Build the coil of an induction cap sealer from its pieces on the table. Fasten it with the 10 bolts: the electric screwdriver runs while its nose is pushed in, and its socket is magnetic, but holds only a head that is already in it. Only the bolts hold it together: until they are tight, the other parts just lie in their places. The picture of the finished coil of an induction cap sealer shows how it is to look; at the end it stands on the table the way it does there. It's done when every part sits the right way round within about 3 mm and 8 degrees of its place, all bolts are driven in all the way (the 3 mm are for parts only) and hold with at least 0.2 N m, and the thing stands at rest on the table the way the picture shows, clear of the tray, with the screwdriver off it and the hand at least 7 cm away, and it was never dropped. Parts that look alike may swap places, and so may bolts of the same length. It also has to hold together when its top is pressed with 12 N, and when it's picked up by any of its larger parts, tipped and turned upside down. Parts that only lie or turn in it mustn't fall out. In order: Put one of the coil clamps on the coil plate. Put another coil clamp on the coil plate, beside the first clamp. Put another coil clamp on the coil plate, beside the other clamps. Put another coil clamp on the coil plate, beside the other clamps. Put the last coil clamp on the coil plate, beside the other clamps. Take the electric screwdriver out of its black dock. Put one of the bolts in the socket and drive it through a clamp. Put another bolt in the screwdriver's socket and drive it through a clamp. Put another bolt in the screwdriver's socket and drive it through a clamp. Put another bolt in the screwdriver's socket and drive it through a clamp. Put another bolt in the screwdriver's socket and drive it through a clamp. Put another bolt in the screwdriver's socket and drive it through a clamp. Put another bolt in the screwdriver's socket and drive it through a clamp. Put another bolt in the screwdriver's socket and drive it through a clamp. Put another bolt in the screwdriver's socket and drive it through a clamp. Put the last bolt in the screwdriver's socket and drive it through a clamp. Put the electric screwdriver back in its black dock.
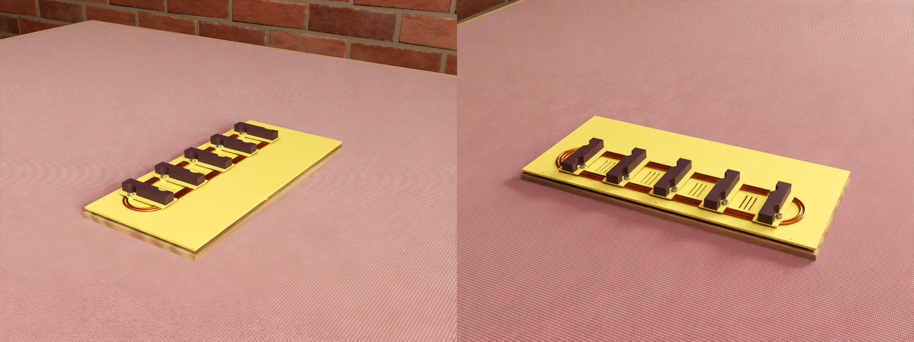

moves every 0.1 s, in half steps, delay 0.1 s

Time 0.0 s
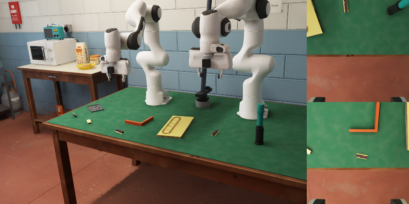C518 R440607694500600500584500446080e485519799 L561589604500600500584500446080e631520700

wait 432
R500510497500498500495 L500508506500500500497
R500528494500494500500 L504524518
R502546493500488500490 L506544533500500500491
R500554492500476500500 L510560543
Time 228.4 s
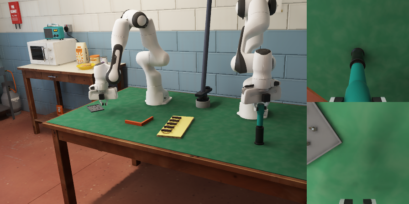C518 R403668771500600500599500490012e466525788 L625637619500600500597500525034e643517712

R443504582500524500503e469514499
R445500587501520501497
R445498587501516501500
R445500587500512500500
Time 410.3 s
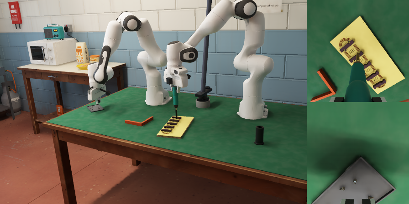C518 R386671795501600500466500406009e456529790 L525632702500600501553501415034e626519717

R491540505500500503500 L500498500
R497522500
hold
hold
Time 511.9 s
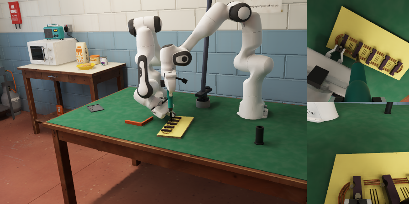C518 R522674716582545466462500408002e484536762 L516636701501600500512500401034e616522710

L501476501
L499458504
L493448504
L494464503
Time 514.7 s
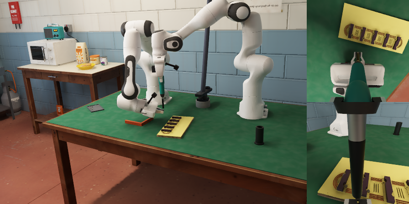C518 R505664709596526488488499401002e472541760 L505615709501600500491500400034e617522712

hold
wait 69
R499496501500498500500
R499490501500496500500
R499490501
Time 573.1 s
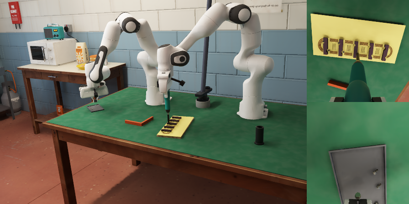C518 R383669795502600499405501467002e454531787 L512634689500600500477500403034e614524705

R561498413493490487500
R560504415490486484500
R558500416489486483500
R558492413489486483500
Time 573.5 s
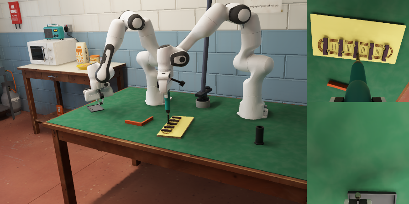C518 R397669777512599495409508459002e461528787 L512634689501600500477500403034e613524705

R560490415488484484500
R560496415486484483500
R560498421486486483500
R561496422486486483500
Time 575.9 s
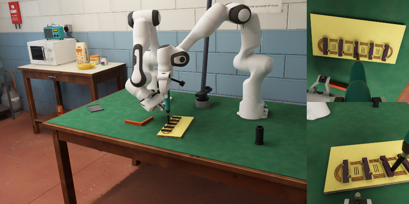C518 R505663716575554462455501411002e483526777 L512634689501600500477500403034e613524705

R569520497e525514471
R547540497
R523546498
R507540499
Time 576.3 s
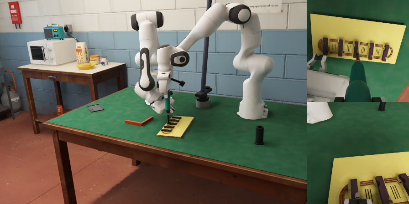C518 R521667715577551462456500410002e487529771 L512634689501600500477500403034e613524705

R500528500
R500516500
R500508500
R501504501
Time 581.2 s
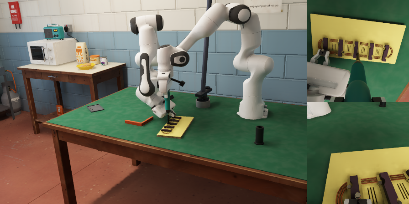C518 R522674715577551462455500411002e487534764 L512634689501600500477500403034e613524705

hold
L500506500
hold
L501508501
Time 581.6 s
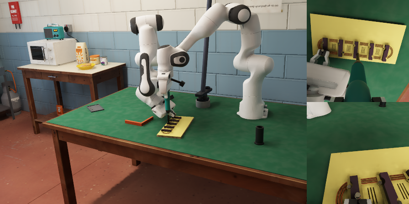C518 R522674715577551462455500411002e487534764 L511634689501600500477500403034e613524705

hold
hold
L500506500
L499508499
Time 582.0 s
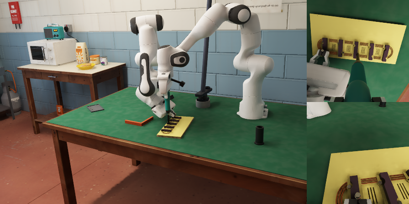C518 R522674715577551462455500411002e487534764 L511635689501600500477500403034e613524705

hold
hold
hold
L500508500
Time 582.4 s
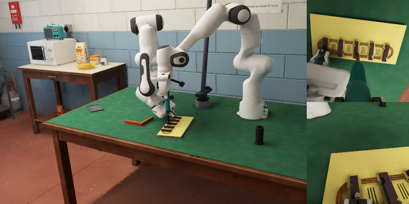C518 R522674715577551462455500411002e487534764 L511635689501600500477500403034e612524704

hold
hold
L501508499
hold
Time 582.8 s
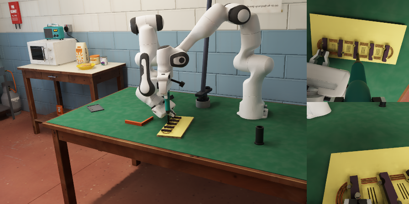C518 R522674715577551462455500411002e487534764 L511635689501600500477500403034e612524704

hold
hold
hold
hold
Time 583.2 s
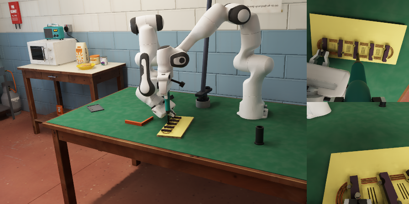C518 R522674715577551462455500411002e487534764 L511635689501600500477501403034e612524704

L501506501
hold
L500508500
hold
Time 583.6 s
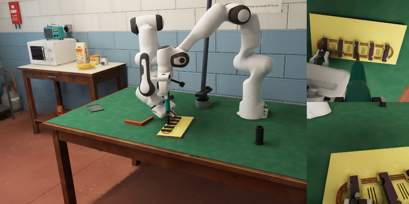C518 R522674715577551462455500411002e487534764 L511635689501600500478500403034e612524704

hold
hold
hold
hold
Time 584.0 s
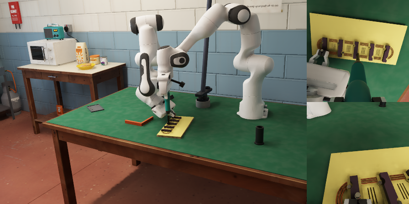C518 R522674715577551462455500411002e487534764 L511635689501600500478500402034e612524704

hold
hold
hold
hold
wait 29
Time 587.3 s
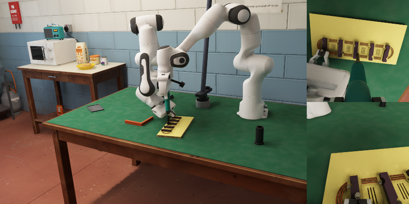C518 R522674715577551462455500411002e487534764 L511635689501600500477500403034e612524704

hold
hold
hold
hold
L500498500
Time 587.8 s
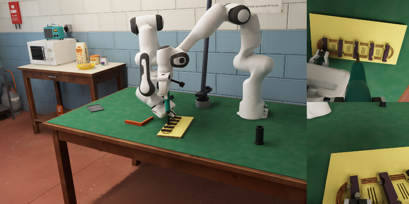C518 R522674715577551462455500411002e487534764 L511635689501600500477500403034e612524704

L501484501
L500466503
L497448506500498500500
L494450506500492500500
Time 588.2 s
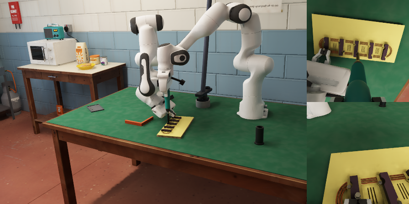C518 R522674715577551462455500411002e487534764 L511631689500600500478500403034e614523706

L493464507500486500500
R500492500 L493472510500482500500
R500470497 L494472511500478500500
R492456486497498497500 L494470511500476500500
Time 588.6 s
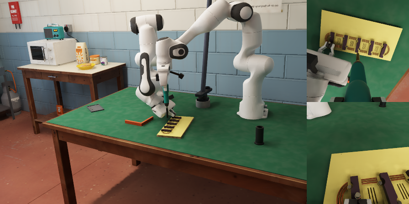C518 R522673715577551462455500411002e487534765 L510623691500600500489500401034e617522709

R479456473496494493500 L491468511500474500500
R465468461495488486500 L490466513500472500500
R454480452491482479500 L491464511500470500500
R450490451489480472500 L491466511500470500500
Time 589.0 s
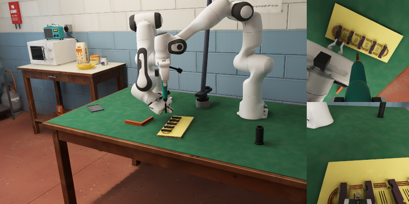C518 R517664709583544465461500408002e485531769 L509616693500600500510500401034e619521710

R451496452488480470500 L493470513500472500500
R457498458491484476500 L494478514500476500500
R464496465493490484500 L494486511500484500500
R475496474497496491500 L496502507501492501500
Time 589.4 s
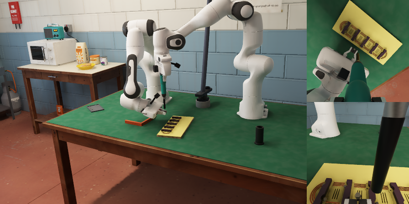C518 R508663700593527474474499404002e475540760 L507611696500600500529500404034e620521712

R489498488 L499518504
L500522503
hold
hold
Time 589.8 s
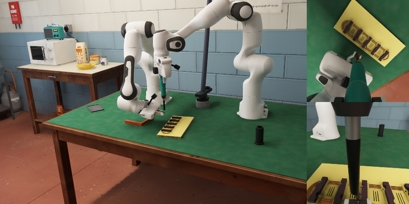C518 R505663697594523476475499403002e472542758 L507614697500600500532500405034e619521711

hold
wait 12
R500498500
hold
hold
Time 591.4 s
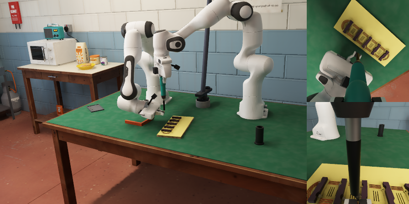C518 R505663697594523476475499403002e472542758 L507614697499600500532500405034e619521711

R500502500
hold
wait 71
R501498501500502500500
R501496504500506500500
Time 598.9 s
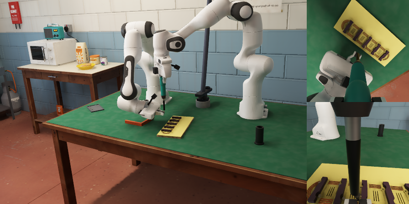C518 R505663697594523476475499403002e472542758 L507614697499600500532500405034e619521711

R501494504500506500500
R501494501
hold
R500498500
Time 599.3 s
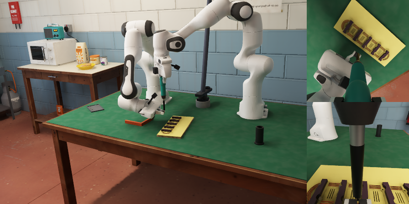C518 R506662697593523473472499404002e473541759 L507614697499600500532500405034e619521711

R500496500
hold
R500498500
L500498500
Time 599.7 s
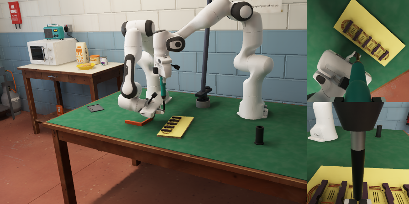C518 R506661697593523473472499404002e473540760 L507614697499600500532500405034e619521711

hold
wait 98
R500500500500500500515
R500500500500500500508
hold
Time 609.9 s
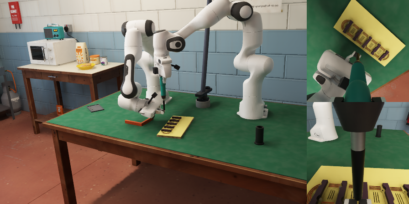C518 R506661697593523473472499404002e473540760 L507614697499600500532500405034e619521711

hold
hold
hold
R496500501 L500496500
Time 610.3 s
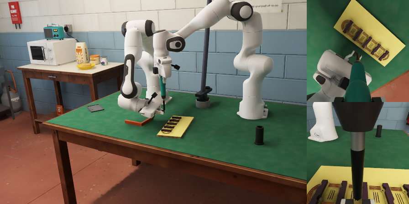C518 R506661697593523473472499404009e473540760 L507614697499600500532500405034e619521711

R477498508 L501484499
R456496518 L507478496
R436496534499500504500 L517492492500504500500
R425498549497500506500 L531518486500508500500
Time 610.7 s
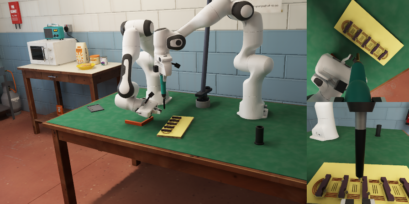C518 R499661700593524473472499404009e471540761 L508611696499600500531500405034e620521712

R417500561494498511500 L547534477500512500500
R415504565493496518500 L556544474500514500500
R418502559488492525500 L549548478500510500500
R420504555485490531500 L534550487499506499500
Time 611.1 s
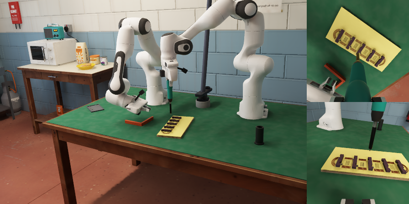C518 R481661713590532472474491404009e467536767 L518620692499600501522501403034e624519714

R424504554485488534500 L519546493
R430506554487488532500 L509542497
R434508552487486532500 L503532497
R435508551488486534500 L501522499
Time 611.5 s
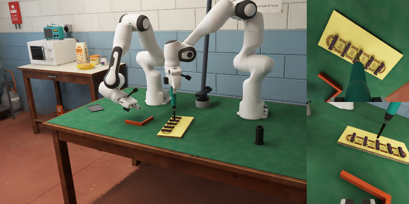C518 R467661723584548475484477404009e466531775 L521629690499600500521500402034e623520713

R433506551488484534500 L500508500
R433506551489484532500
R432508554491482531500
R434508552491482531500
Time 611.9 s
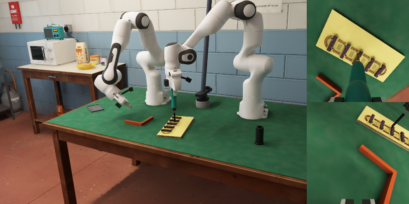C518 R451663736572566478504465406009e467528782 L521632690499600500521500402034e622520712

R431506552492482532500
R430506554492480532504
R430504554492478532500
R428504552494478531500
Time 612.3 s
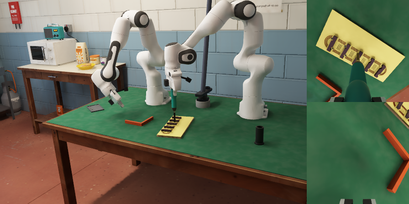C518 R436665748558580482526462411013e467526787 L521632690499600500521500402034e622520712

R428504552497478531497
R430504554497478531500
R430504551497478531500
R431504550499476531500
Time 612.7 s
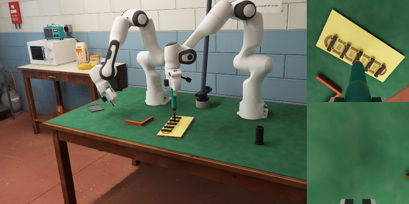C518 R421665759541590487548467419010e466524791 L521632690499600500521500402034e622520712

R433506548501476530500
R430508551501476530500e492506494
R430508554502476528500
R427506551504476530500
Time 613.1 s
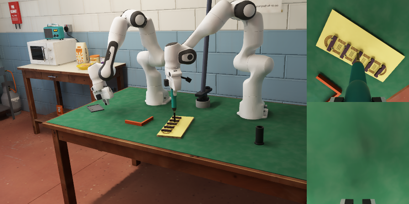C518 R406667770523597493568479430010e464525792 L521632690500600500521500402034e622520712

R421506554505476528500
R418506559505476526500
R417506563505482520500
R421512562504488516500
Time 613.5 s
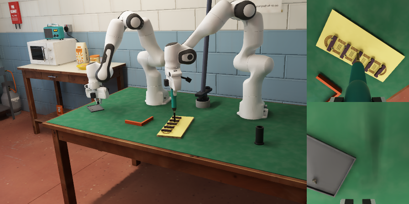C518 R392667781507600498581493441010e459527791 L521632690499600500521500402034e622520712

R433526551503492509500
R450540537
R473544518500500503500
R491538505
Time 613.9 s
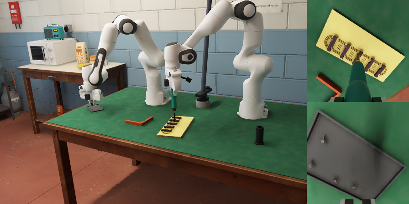C518 R377674793501600500585499447010e449534789 L521632690499600500521500402034e622520712

R499522499
hold
hold
hold
hold
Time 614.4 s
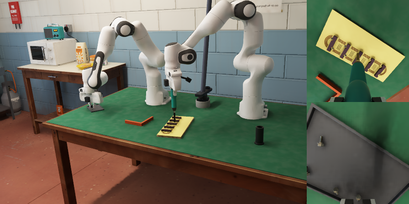C518 R376678793500600500584500446010e445537788 L521632690500600500521500402034e622520712

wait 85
R500504500500496500500 L499500499
R500508500500490500500 L497502500
R500512500500490500500 L499504501
R500512500
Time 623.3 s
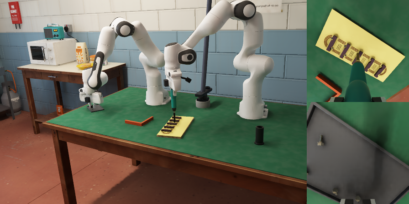C518 R376678793500600500586500448010e444537788 L521632690500600500521500402034e621520711

R501510501 L500502500
R501506499 L500502500
R500504497 L500502500
L500504500
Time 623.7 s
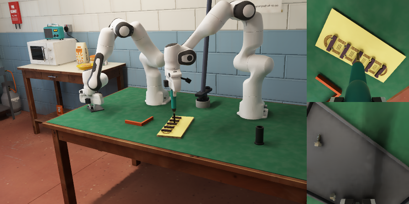C518 R376681793500600500587500451010e442539788 L521633690499600500521500402034e621520711

R500502500
hold
hold
R500500500500500500489
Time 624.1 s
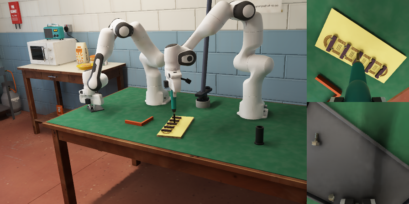C518 R376681793500600500587500451010e442539787 L521634690499600500521500402034e620521711

hold
hold
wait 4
R506492503
R511484506
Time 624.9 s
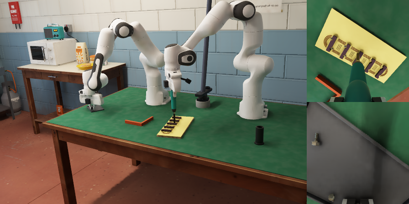C518 R376681793500600500587500451006e442539787 L521634690499600500521500402034e620521711

R513492507
R513508504
R508512503
R501506501500500500515
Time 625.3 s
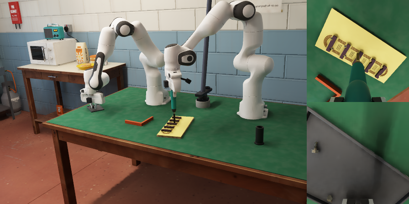C518 R379680794500600500587500451006e443537788 L521634690499600500521500402034e620521711

R499502501500500500505
hold
hold
hold
